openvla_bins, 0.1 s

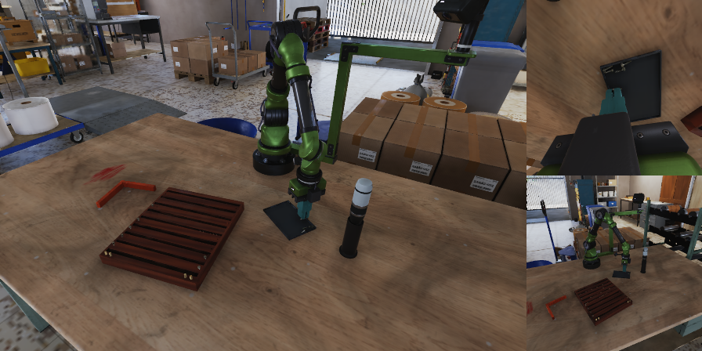R 121 112 855, -3 81 58, -91 23 -36, 3. Camera 586, 1 -84 -54

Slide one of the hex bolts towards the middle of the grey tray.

121 125 133 129 126 127 13
